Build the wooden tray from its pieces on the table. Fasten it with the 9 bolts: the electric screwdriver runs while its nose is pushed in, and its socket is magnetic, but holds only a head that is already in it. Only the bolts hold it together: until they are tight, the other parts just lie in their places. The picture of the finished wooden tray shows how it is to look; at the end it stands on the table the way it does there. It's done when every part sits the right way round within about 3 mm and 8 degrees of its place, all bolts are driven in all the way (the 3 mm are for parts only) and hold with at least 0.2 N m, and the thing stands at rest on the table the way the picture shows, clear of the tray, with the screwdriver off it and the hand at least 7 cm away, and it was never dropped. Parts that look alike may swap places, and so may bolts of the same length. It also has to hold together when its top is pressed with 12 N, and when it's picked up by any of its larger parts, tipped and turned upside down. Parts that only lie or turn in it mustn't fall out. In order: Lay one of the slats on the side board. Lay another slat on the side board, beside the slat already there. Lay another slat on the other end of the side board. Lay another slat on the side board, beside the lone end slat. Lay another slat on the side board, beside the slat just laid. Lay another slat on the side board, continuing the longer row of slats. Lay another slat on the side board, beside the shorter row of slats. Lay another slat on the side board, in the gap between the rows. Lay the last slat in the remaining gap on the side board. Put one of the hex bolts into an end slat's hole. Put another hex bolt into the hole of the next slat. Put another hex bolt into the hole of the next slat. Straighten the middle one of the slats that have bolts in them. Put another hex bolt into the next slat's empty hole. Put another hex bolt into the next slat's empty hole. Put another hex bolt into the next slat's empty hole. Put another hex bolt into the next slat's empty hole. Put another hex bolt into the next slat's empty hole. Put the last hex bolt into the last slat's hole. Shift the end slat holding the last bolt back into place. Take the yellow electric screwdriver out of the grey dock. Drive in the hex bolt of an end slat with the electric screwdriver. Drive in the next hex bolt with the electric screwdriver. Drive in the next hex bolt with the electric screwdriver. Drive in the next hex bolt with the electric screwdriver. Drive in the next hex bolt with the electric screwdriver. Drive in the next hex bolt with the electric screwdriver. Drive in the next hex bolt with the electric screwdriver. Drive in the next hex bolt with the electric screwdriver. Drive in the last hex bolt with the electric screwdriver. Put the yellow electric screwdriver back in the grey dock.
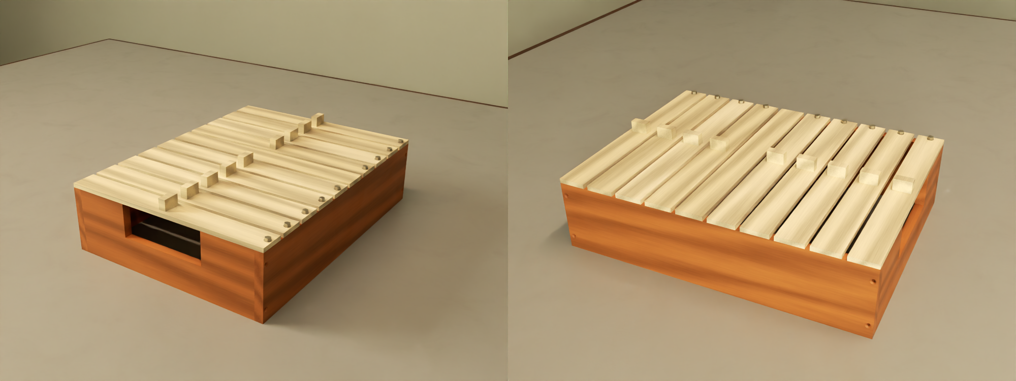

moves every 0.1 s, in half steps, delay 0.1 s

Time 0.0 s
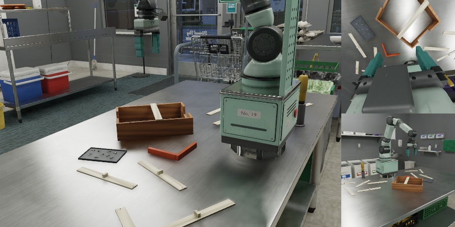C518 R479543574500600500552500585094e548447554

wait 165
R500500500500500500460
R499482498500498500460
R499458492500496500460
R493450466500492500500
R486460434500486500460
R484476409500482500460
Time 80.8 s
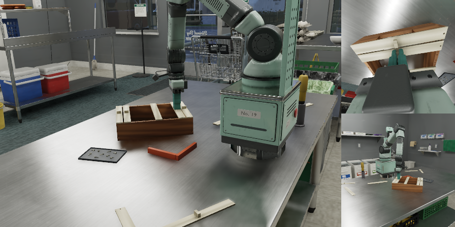C518 R505607600500600500516500401007e517473571

hold
hold
hold
R503484503500502500500
R510462504
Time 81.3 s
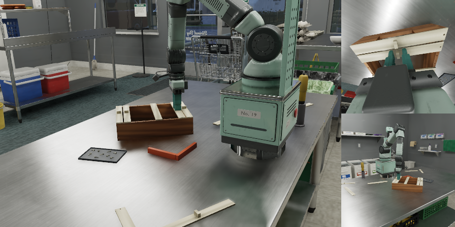C518 R505607600500600500517500401024e517473572

R535454511500506500500
R566462524500512500500
R593476535500516500500
R604486537500516500500
R604494537499518498500
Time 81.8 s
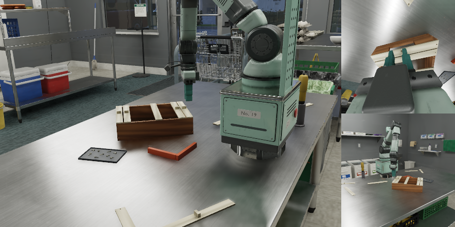C518 R521598606500600500508500400024e527465573

R602498538499520498500
R601500540500522500500
R599502541500524500500
R603502540500524500500
R605502539501524497500
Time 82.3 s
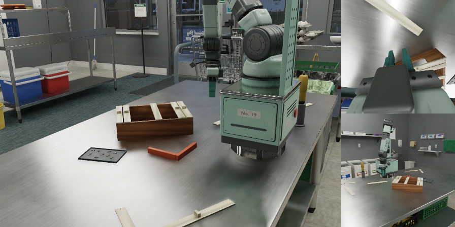C518 R547598616500600500488500401024e543462588

R609500539501526497500
R609500539500526500500
R610500541500528500500
R609500539500528500500
R606500536500526500500
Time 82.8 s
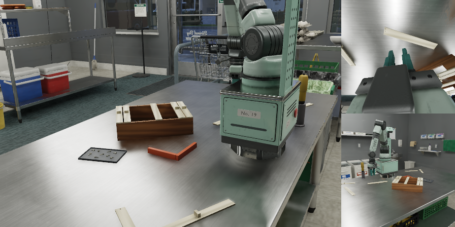C518 R576598626500600500465500406024e560463599

R606500536500526500500
R604500537500526500500
R604500537499528498500
R602500538501526497500
R601500536502524499500
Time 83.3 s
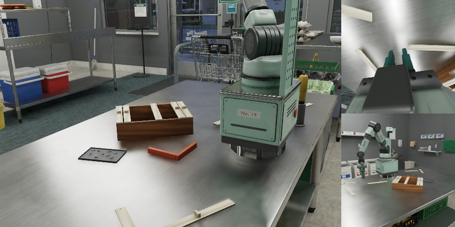C518 R604598635500600499443499418024e573468607

R604500537500524500500
R604504537500524500500
R605510539500524500500
R600514537500522500500
R597522536502518499500
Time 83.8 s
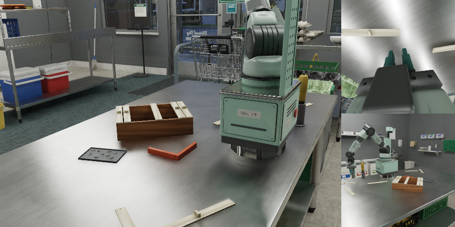C518 R631599645499600499427499432024e585477616

R597534536502518499500
R581548529500516500500
R560562520499512498500
R535564511502508499500
R518558506502504499500
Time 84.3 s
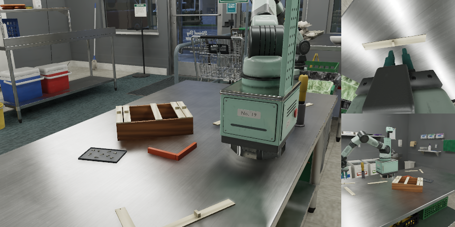C518 R652611652500600499418499443024e600494624

R510536502
R501516502
hold
hold
R500500500
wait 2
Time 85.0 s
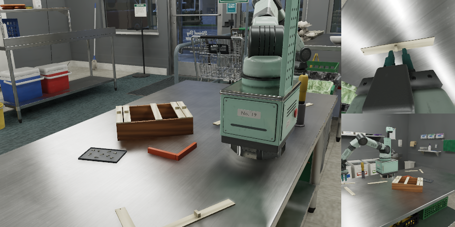C518 R654617652500600500417500444024e603501625

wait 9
R503504501500502500500
R509520501
R511534500500502500500
R509536501500502500500
R504526500
R502514499
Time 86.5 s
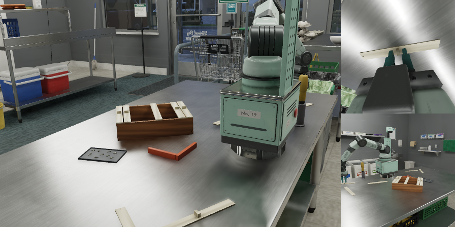C518 R656623653500600500416500445024e606506627

hold
hold
R498500501500500500476
hold
hold
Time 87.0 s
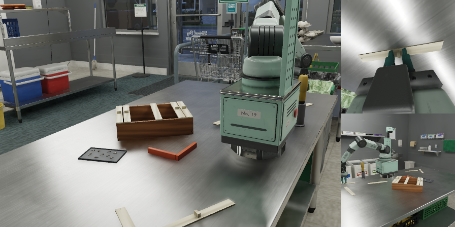C518 R655625653500600500416500445023e606507627

hold
hold
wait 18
R500490500500498500500
R499466498500494500500
R490442496500484500500
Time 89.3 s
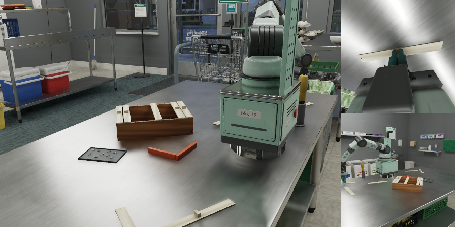C518 R655623652500600500417500444007e606506627

R469428489500470500500
R447426483500456500500
R430438477498448501500
R419454473498446501500
R414466471498442501500
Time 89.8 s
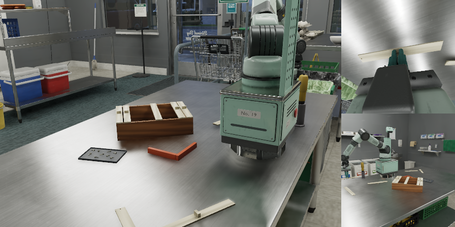C518 R643606648500600500440500420007e599488621

R414472471500440500500
R414478471500438500500
R419480471498438501500
R421482472498438501500
R421484472498436501500
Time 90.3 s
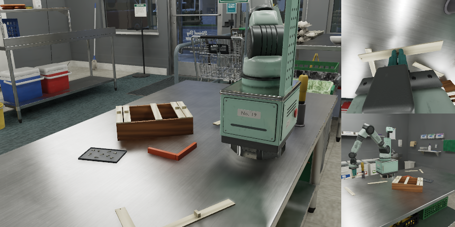C518 R621600641500600500492500400007e589473612

R422488474500436500500
R424490473500436500500
R424490473498436501500
R426492474498436501500
R426492474500434500500
